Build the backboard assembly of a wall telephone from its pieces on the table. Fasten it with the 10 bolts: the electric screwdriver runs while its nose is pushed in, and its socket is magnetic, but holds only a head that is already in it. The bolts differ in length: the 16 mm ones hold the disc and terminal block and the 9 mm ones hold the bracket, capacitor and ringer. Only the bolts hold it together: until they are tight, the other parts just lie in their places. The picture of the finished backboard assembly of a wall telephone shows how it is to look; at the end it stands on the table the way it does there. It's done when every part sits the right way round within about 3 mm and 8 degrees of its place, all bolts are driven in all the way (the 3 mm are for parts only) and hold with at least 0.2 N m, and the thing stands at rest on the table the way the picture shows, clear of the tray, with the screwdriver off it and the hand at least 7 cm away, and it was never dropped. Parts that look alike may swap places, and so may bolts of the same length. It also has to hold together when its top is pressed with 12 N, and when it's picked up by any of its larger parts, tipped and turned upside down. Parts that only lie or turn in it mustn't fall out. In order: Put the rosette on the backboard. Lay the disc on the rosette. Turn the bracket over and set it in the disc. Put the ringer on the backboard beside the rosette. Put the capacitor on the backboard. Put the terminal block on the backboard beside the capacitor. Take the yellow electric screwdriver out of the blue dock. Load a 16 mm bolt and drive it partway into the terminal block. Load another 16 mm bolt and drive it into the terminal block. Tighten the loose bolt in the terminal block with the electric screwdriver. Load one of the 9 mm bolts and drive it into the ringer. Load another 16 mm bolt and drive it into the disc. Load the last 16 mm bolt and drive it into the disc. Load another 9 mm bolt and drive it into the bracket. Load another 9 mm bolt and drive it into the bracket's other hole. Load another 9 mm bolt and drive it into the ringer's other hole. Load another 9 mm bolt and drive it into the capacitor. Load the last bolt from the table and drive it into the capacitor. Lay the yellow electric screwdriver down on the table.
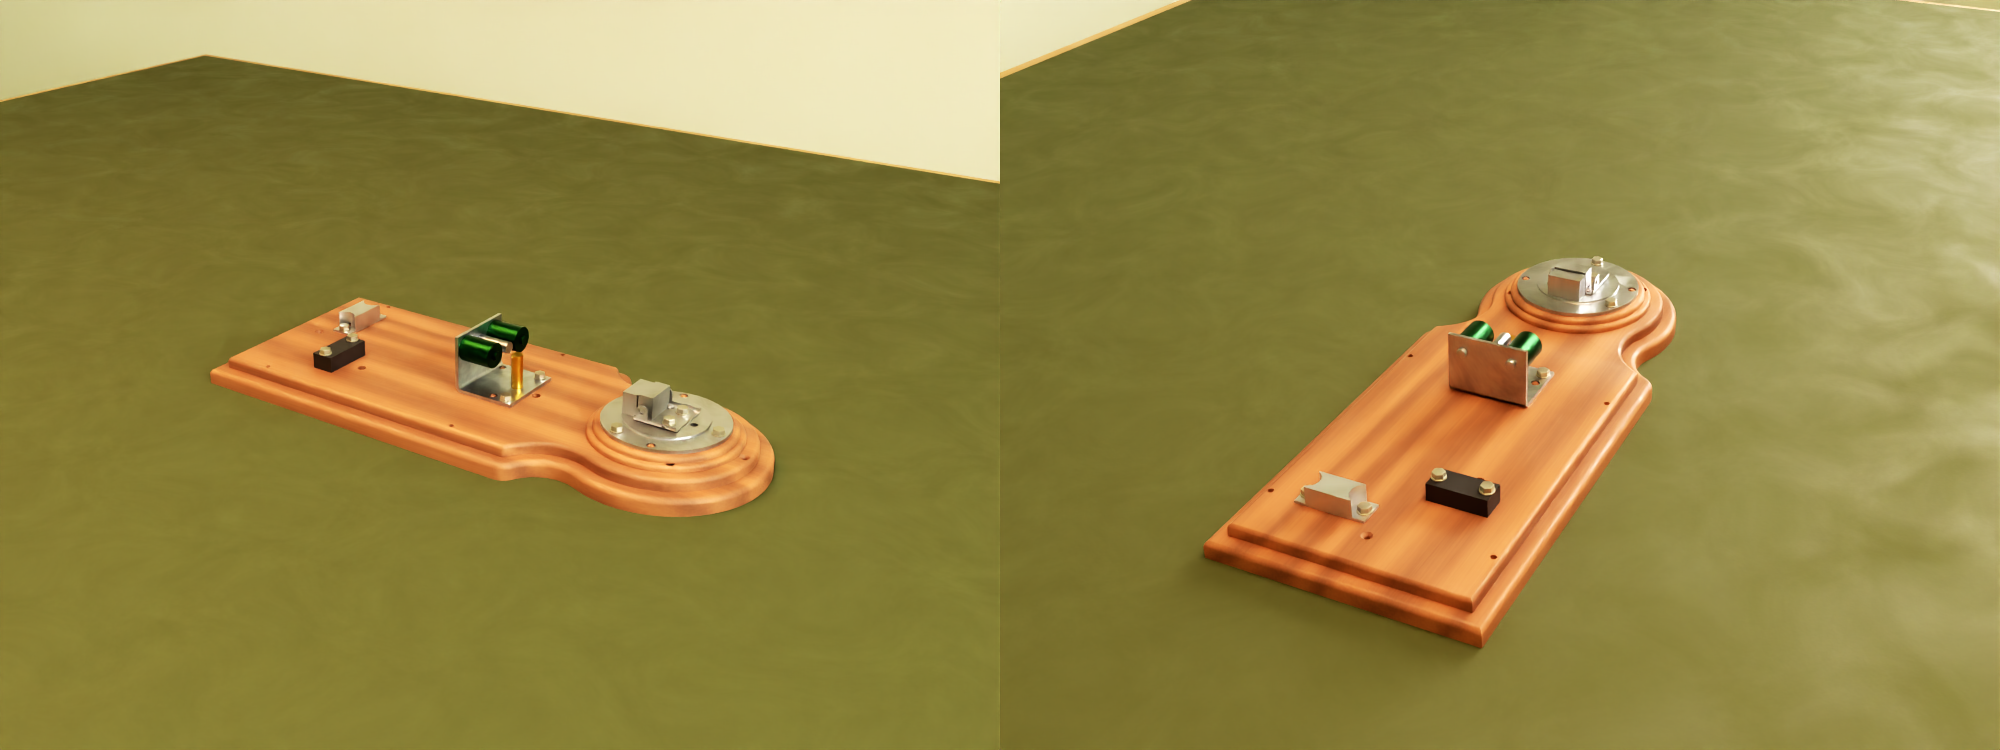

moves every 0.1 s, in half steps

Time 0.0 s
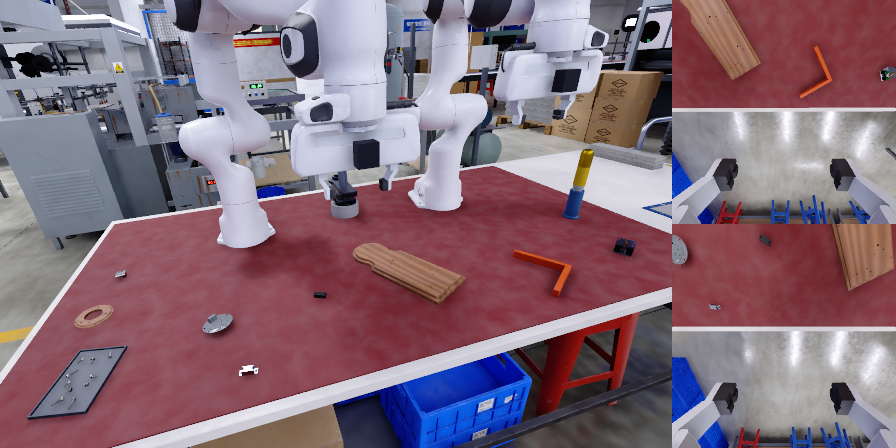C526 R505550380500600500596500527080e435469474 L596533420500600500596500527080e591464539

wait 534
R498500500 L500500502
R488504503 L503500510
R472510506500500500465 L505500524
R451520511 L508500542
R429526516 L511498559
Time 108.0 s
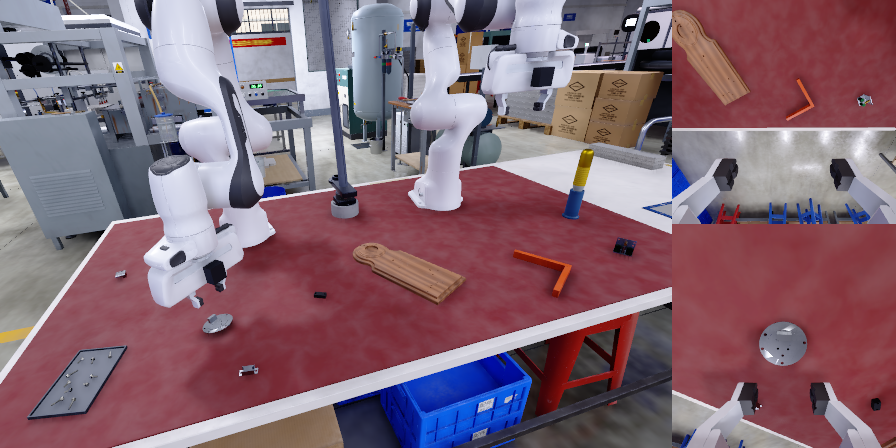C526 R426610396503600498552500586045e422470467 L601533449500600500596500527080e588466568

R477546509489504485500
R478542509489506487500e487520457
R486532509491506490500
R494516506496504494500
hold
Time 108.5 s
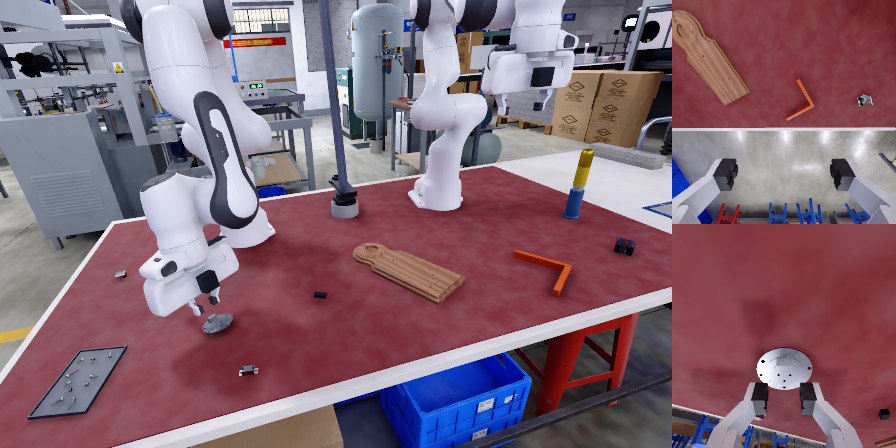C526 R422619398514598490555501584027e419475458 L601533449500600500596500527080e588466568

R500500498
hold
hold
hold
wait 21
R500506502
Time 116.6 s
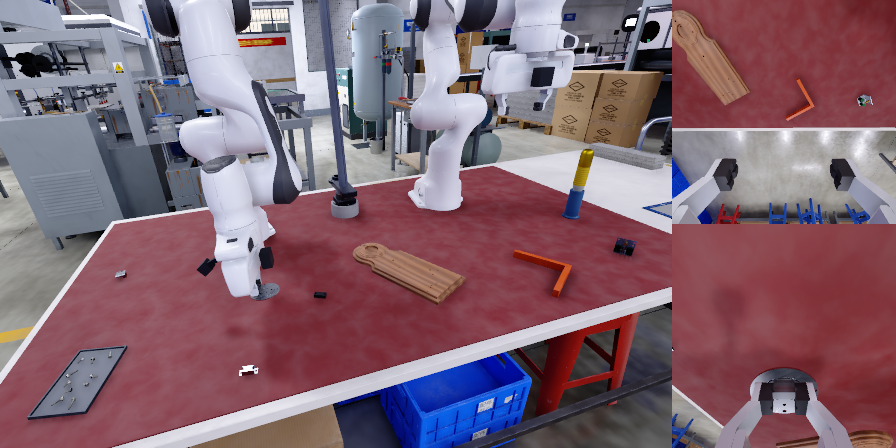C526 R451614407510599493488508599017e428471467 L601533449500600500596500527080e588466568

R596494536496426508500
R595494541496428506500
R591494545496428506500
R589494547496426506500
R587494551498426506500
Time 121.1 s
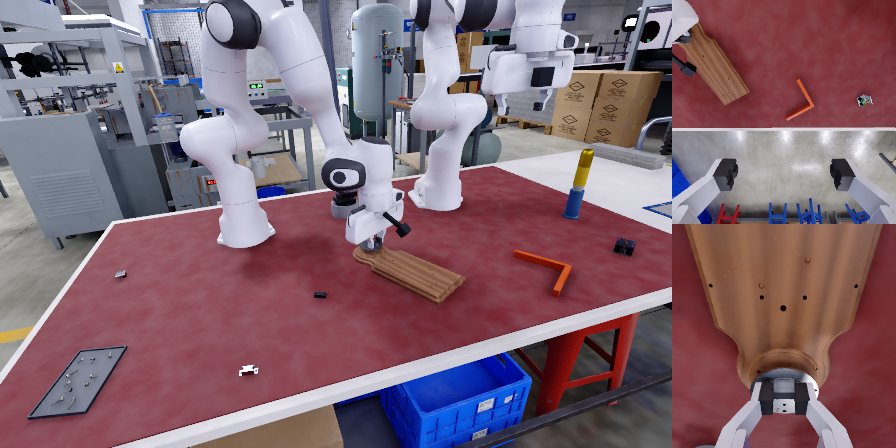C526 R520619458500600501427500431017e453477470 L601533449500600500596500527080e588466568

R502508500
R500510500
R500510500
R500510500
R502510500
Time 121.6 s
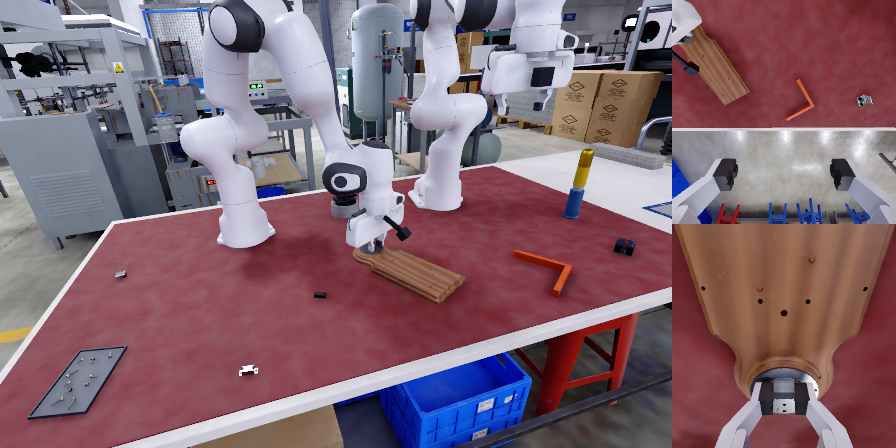C526 R520621458500600501427501431017e455479469 L601533449500600500596500527080e588466568

R502508500
R502510500
hold
hold
R500506500
hold
hold
R500508500
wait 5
R500506500
hold
hold
hold
hold
Re486512459
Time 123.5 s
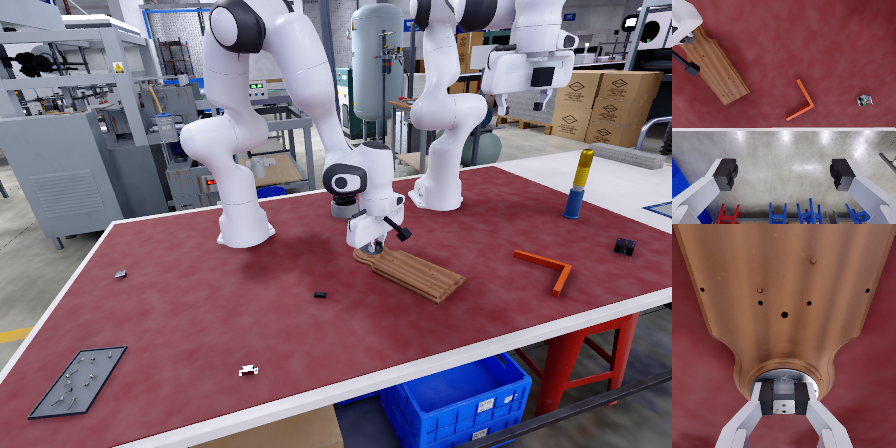C526 R521622458500600501427500431017e456479469 L601533449500600500596500527080e588466568

hold
hold
L500500500
hold
R500506500
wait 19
R500506500500500500514
R500506500500500500510
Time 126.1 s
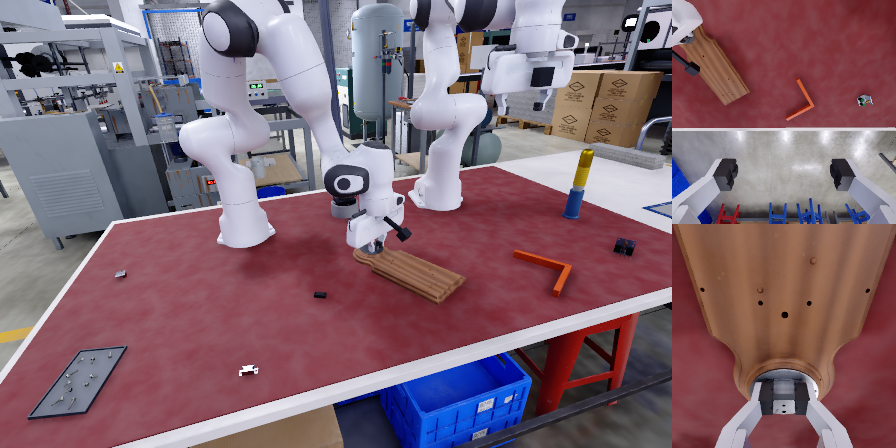C526 R521622458500600501427500431017e454480464 L601533449500600500596500527080e588466568

hold
hold
hold
R500496500
R500490500
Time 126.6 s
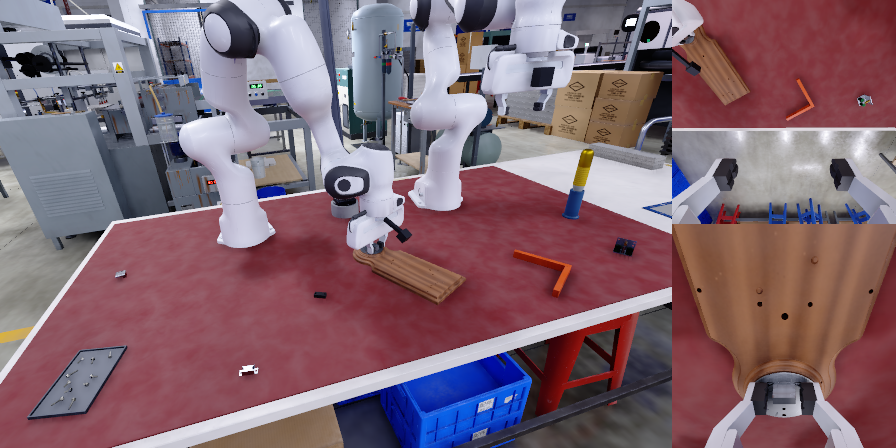C526 R521623458500600501427500431027e454481464 L601533449500600500596500527080e588466568

R500482500
R500474500
R500466500
R500464498
R500468500
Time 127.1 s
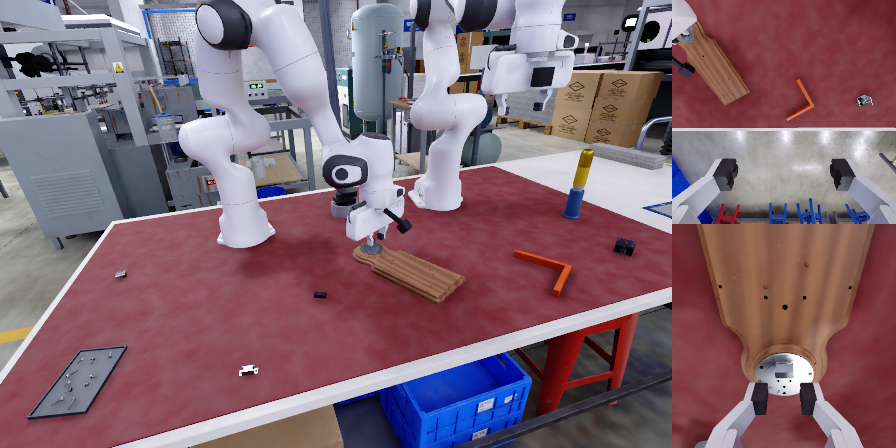C526 R521616458500600500427500431027e449477468 L601533449500600500596500527080e588466568

R500478500
hold
R500498500
hold
hold
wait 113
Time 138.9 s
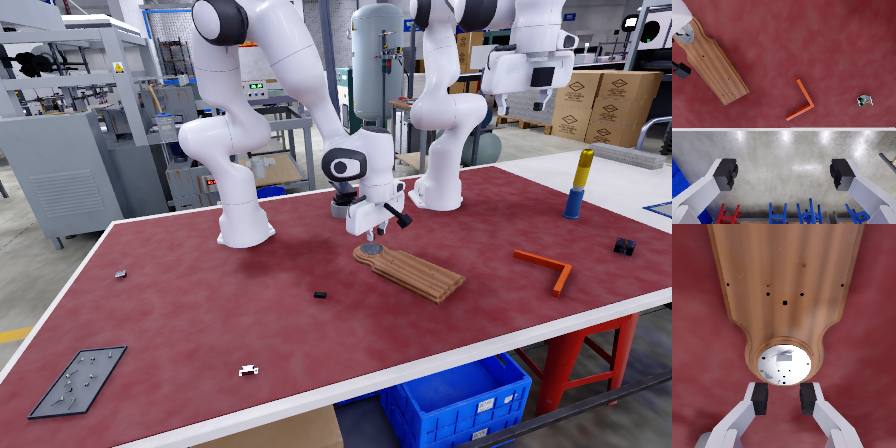C526 R521612458500600501427500431027e447475469 L601533449500600500596500527080e588466568

R496500494500504500500
R485498487500510500500
R468498472500518500518
R449498455500530500500
R430498440500540500500
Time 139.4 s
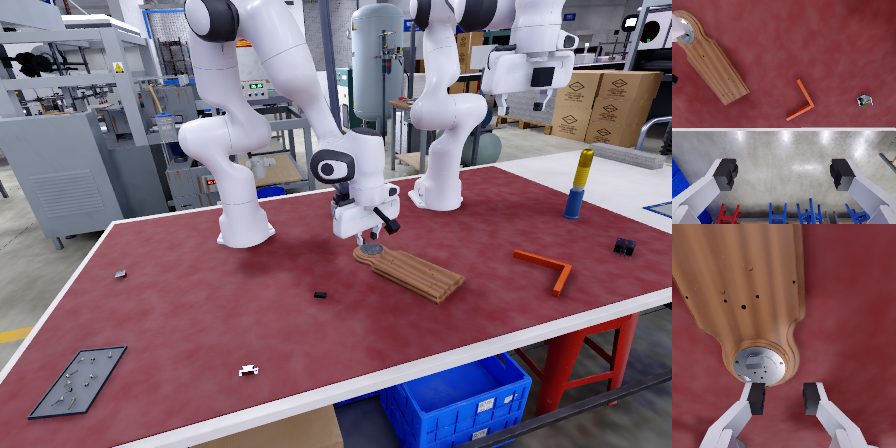C526 R513612451500600501416500445040e444473470 L601533449500600500596500527080e588466568

R418496431500548500500
R412498425500552500500
R408498425500554500500
R408498429500554502500
R408498431498554502500
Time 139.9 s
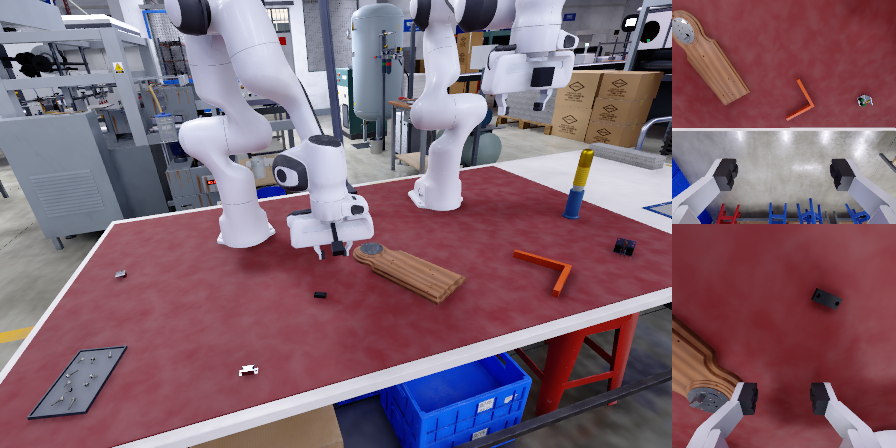C526 R489611432501600501400501490045e435470472 L601533449500600500596500527080e588466568

R408500435500554502500
R410498439500554502500
R411496443500552502500
R409496447498552502500
R409496453498554502500
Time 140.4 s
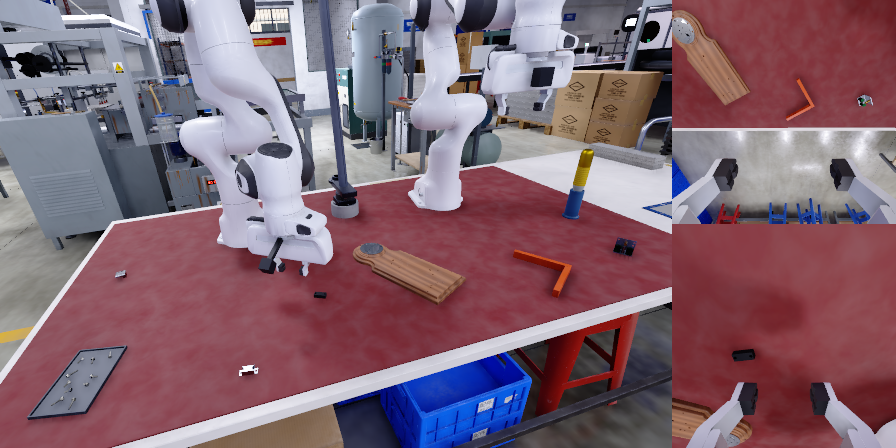C526 R465611416500600500408500539045e429469472 L601533449500600500596500527080e588466568

R409496457500554500500
R410498463500554500500
R408500471500552502500
R407500477500552502500
R405498483498554502500
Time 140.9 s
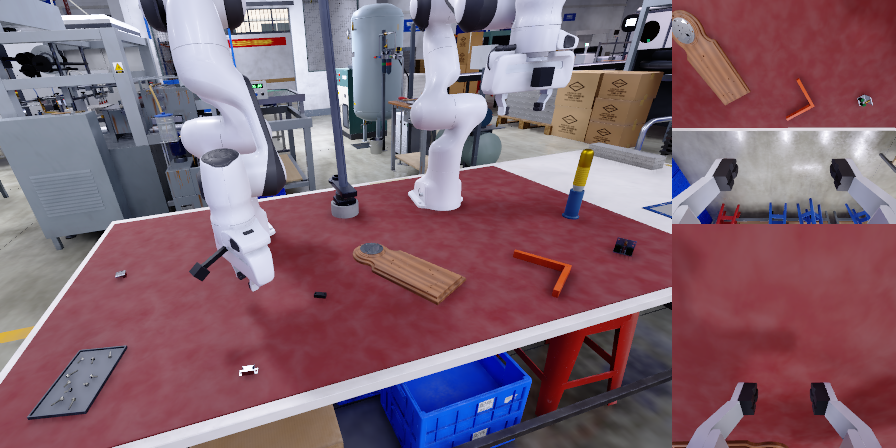C526 R440611408501600501438500579045e423468472 L601533449500600500596500527080e588466568

R405496491498554502500
R410496501500550502500
R412498507500548500500
R410500509500550500500
R407500513500552502500
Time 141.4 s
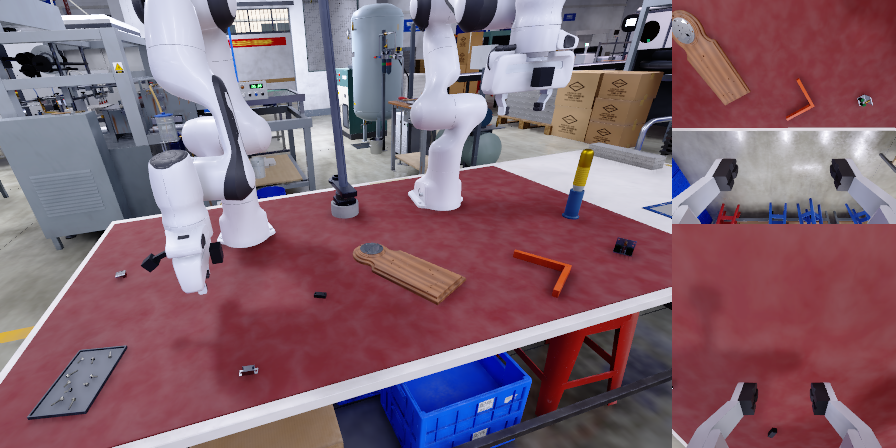C526 R416610409501600500481500598045e418468474 L601533449500600500596500527080e588466568

R407498519500554502500
R407496527500554502500
R408496533500554500500
R406496539500552500500
R404496546500552502500
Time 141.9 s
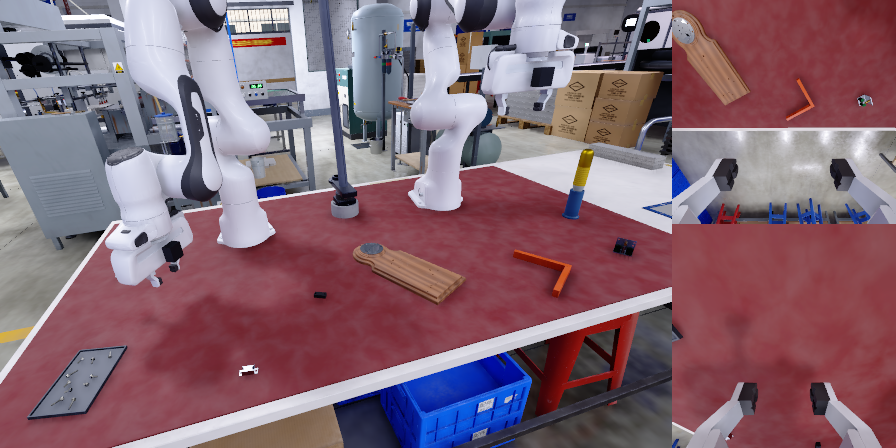C526 R391609417501600500531500595045e412467479 L601533449500600500596500527080e588466568

R405496552500554502500
R403498556500554500500
R401500560502552500500
R402502564502552502500
R402500566500554502500
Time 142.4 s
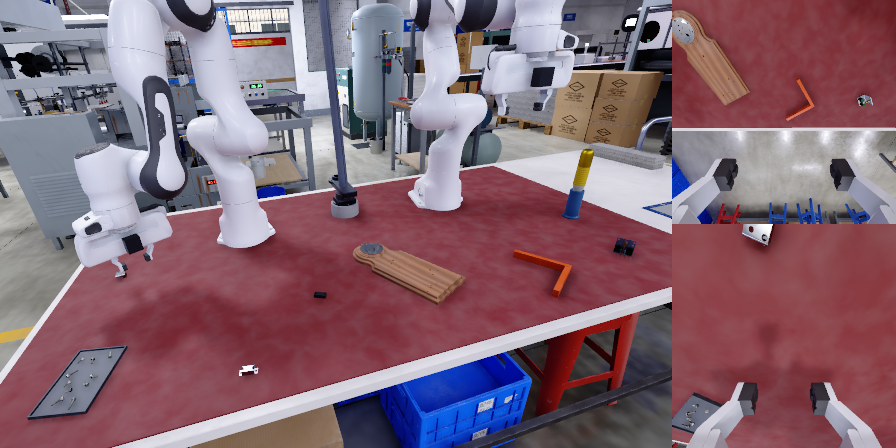C526 R365609433500600500573500569045e406466484 L601533449500600500596500527080e588466568

R402500568500554502500
R406498568502552500500
R413500561502546500500
R429498550500538502500
R452498535500526502500
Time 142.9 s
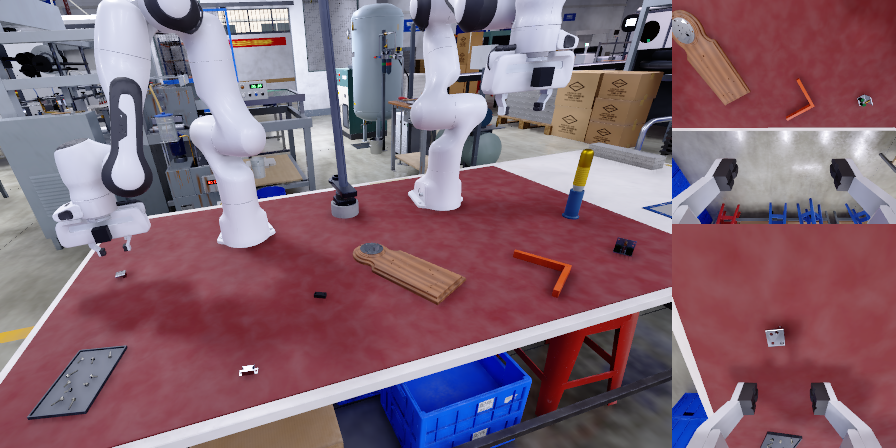C526 R345609448501600500594499535045e401467485 L601533449500600500596500527080e588466568

R473498520500514502500
R488500507
hold
hold
hold
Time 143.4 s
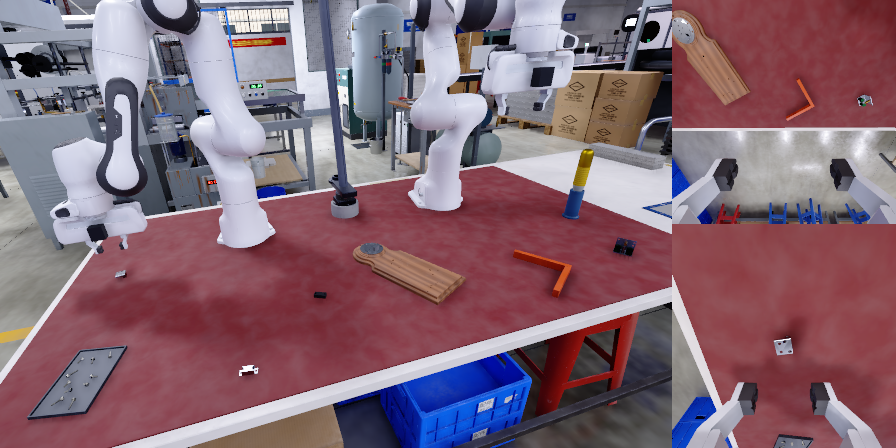C526 R341608450500600500596500529045e400467486 L601533449500600500596500527080e588466568

hold
R500500500 L500500500
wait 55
R500502500
R500508500502498500500
R502520498502492500487
R502534496504484500500
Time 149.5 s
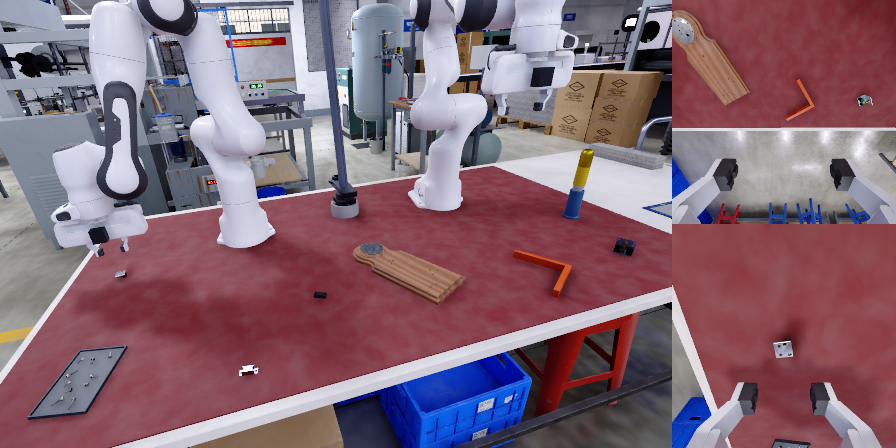C526 R341611450500600501594500533045e398468483 L601533449500600500596500527080e588466568

R502546494504480500500
R502546494504480502500
R502536494502484502500
R502520496
R500506498500498500500
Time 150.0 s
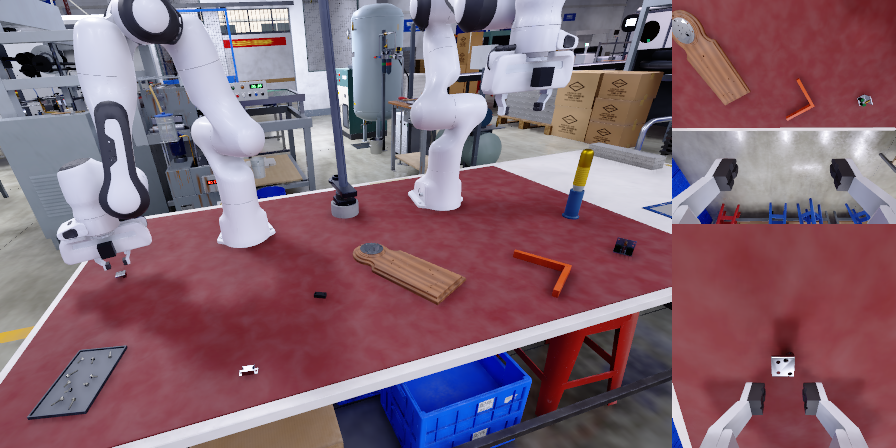C526 R342620449499600503589499546032e392473472 L601533449500600500596500527080e588466568

R500500500
R500500500
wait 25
R500502500
R500508500498500500500
R500516502
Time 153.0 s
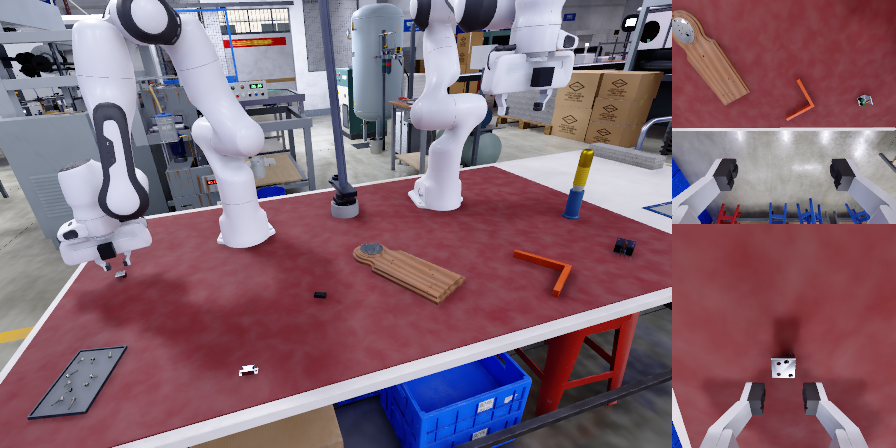C526 R342621449499600503589499546032e391473472 L601533449500600500596500527080e588466568

R500524502496498498500
R500526500
R498522500496500500500
R498516500
R500512502
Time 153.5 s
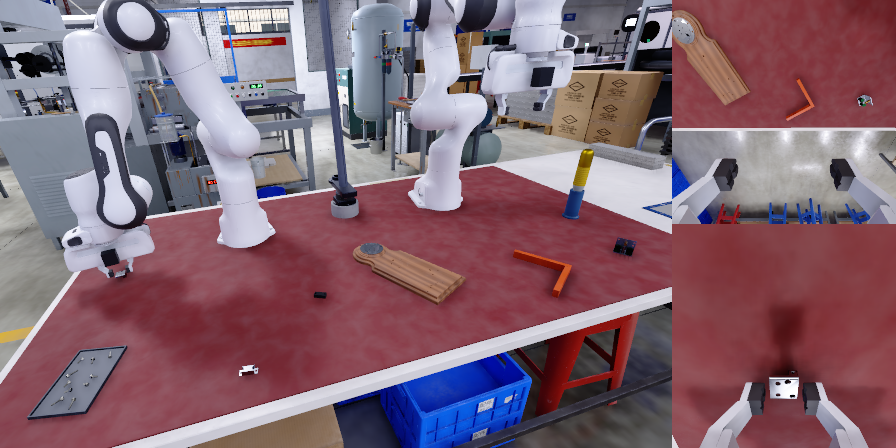C526 R341626449500600500589500546032e384477470 L601533449500600500596500527080e588466568

R500508500
hold
hold
hold
R500500500500500500468
hold
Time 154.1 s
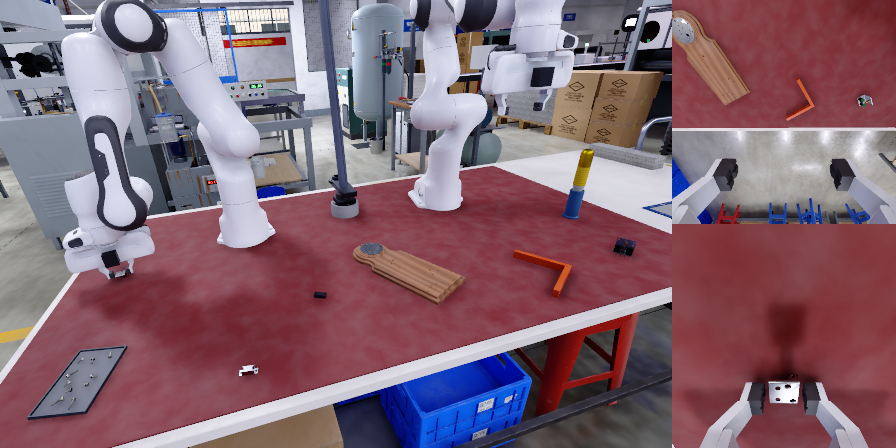C526 R341627449500600500589500546030e383478470 L601533449500600500596500527080e588466568

hold
hold
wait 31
R500494500
R502484500
R502470498500500498500
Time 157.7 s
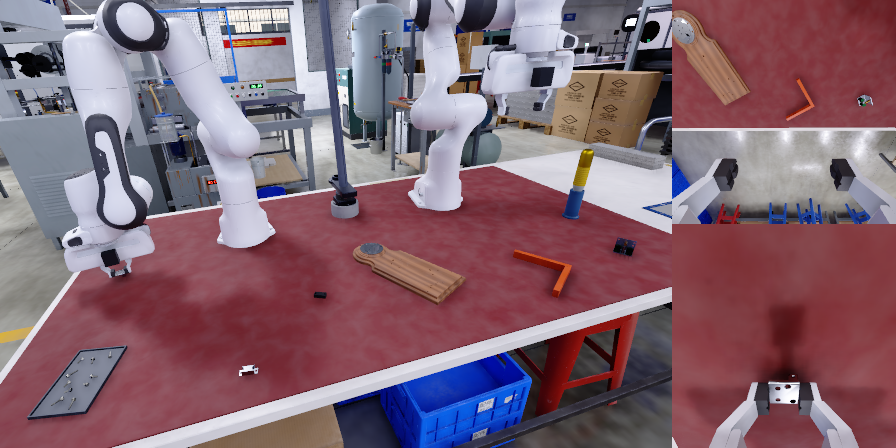C526 R341626449500600500589500546023e384477470 L601533449500600500596500527080e588466568

R506460498502502498500
R517454485504508494500
R532454472505514490500
R553460455507522482500
R573470444511530477500
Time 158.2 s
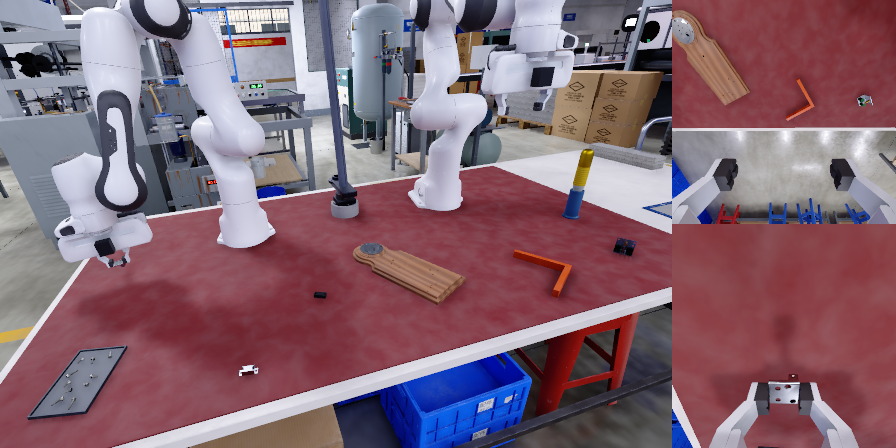C526 R348615443508600503593492536023e397470477 L601533449500600500596500527080e588466568

R583478439513532475500
R585482439514532473500
R588482437514534471500
R590480435518534473500
R590480437520534473500
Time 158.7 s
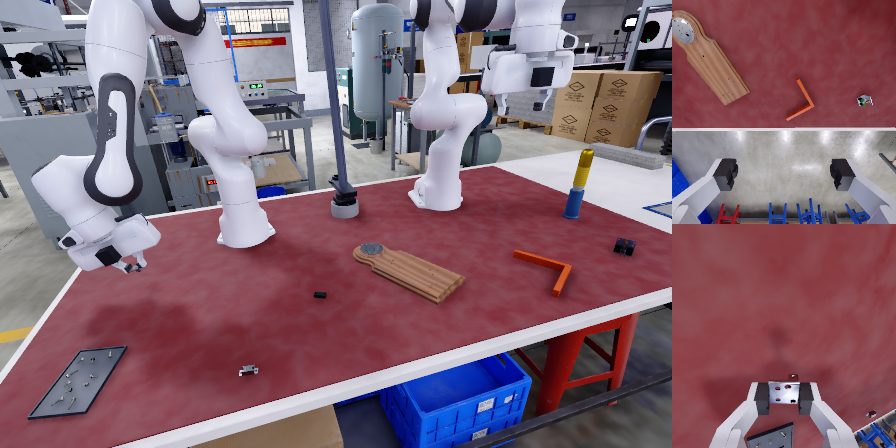C526 R369610429530595510595470507023e403469476 L601533449500600500596500527080e588466568

R591480439522534473500
R593482445524534473500
R593482449526532472500
R592484455527530474500
R588482457527528476500
